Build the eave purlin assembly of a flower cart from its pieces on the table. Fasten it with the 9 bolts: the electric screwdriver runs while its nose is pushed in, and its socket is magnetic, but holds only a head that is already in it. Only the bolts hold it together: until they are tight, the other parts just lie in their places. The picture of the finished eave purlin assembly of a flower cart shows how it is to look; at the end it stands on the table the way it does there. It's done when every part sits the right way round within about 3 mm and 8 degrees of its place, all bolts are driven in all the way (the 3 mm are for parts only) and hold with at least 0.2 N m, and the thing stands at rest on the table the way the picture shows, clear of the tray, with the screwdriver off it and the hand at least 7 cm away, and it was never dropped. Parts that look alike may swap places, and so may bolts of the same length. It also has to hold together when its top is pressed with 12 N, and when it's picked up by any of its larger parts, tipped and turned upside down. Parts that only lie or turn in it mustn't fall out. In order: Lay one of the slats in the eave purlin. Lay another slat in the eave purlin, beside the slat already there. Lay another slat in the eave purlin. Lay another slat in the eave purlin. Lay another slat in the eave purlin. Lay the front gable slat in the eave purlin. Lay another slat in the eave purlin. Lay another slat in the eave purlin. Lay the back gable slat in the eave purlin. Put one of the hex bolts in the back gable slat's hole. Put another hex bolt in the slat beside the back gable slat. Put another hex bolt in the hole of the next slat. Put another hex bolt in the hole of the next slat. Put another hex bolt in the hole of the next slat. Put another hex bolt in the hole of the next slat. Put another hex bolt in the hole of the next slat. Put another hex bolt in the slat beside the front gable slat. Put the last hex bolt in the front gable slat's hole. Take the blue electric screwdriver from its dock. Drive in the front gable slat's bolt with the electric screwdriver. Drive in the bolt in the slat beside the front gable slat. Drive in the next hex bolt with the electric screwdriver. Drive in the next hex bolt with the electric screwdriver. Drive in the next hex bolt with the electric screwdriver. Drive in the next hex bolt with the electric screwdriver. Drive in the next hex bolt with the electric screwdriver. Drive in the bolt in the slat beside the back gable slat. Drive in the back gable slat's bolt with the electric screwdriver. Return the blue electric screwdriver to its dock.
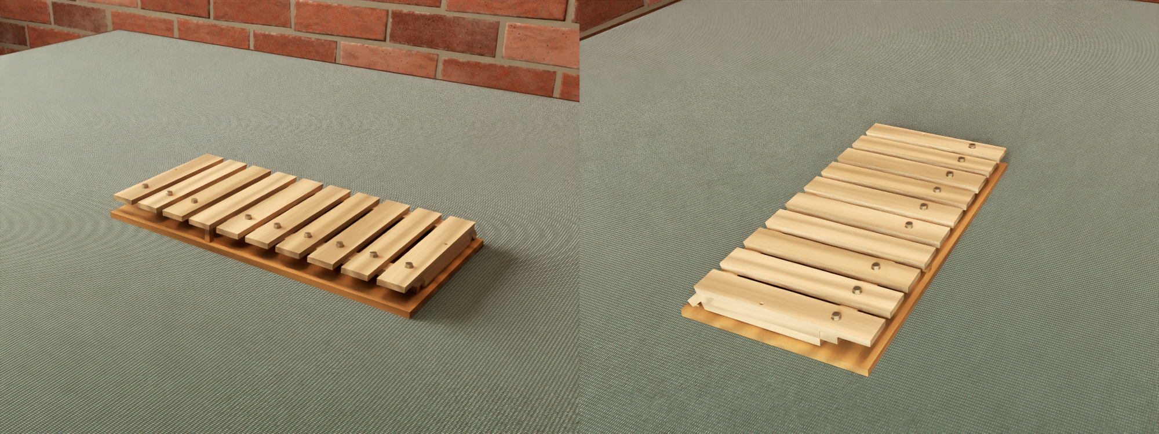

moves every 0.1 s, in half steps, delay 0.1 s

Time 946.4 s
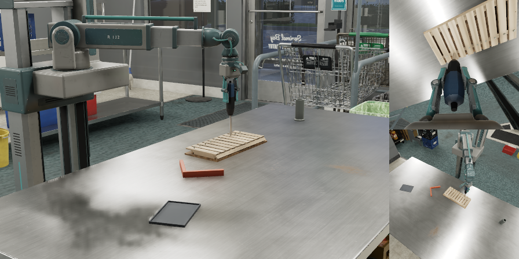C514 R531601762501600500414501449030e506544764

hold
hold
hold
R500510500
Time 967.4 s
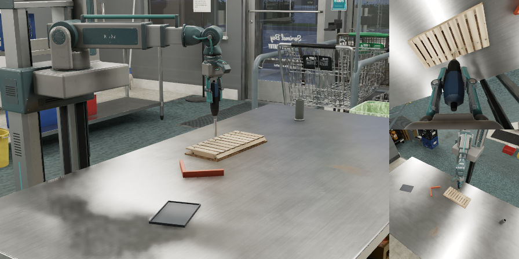C514 R515597745502600502414503449030e489540749

hold
hold
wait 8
R500498500499500502500
hold
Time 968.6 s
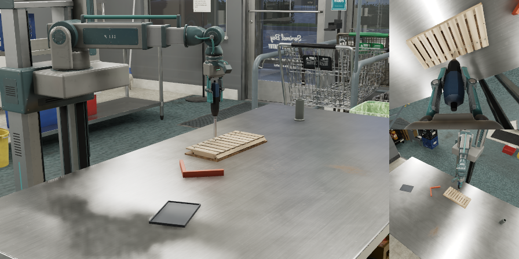C514 R515598745501600501414501449030e491540750

hold
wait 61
R501498498
R502500496
R504502495
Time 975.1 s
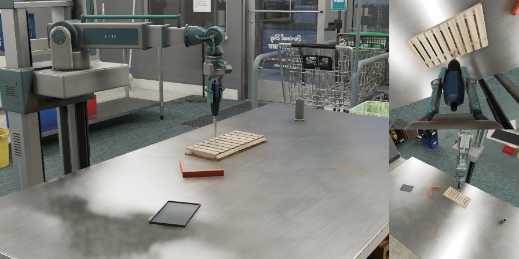C514 R516598745500600500414500449030e491540750

R505506494
R504506495
R502506496
R501506498
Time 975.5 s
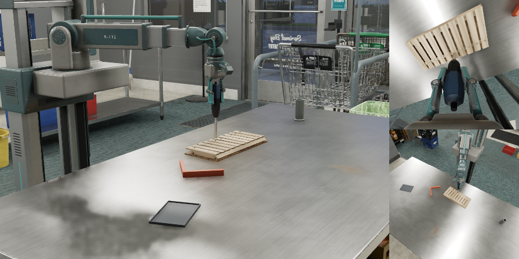C514 R516599744500600500414500449030e492541749

R500508500
R500510500
R501512498
R501514498
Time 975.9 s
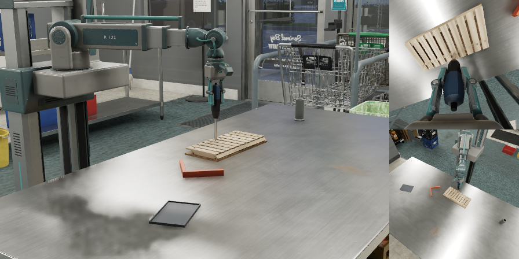C514 R516600744500600500414500449030e492542749

R500514500
R500514500
hold
R502508501
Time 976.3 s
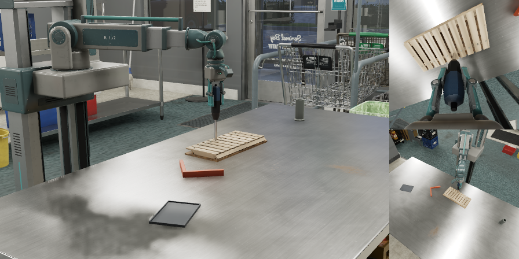C514 R516601744500600501414500449030e492543749

R502508501
hold
hold
hold
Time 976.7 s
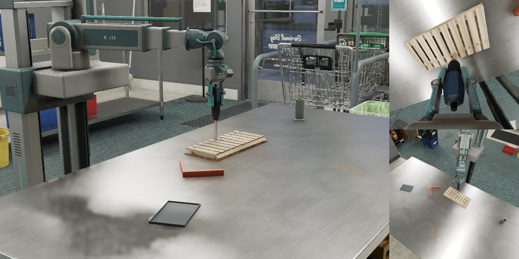C514 R516601744500600500414500449030e492543749

R502508501
R502510501
hold
hold
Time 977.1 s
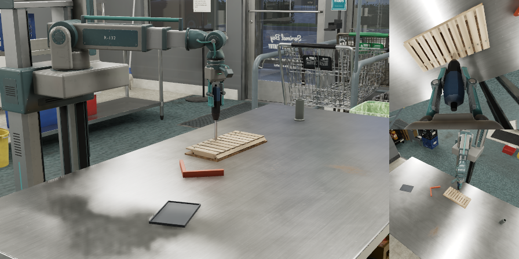C514 R516601744500600500414500449030e492544749

hold
R500510500
hold
R500512500
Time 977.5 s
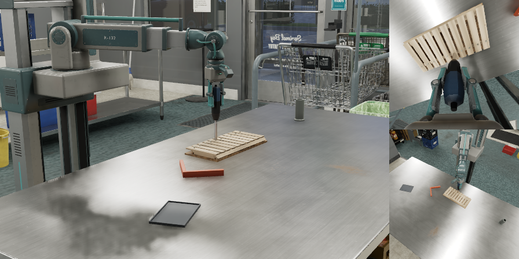C514 R516601744500600500414500449030e492544750

hold
hold
hold
hold
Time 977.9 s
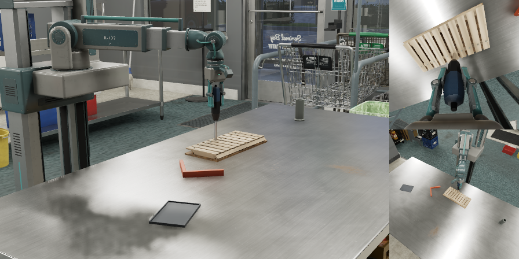C514 R516602744500600500414500449030e492544749

hold
hold
hold
R502512501
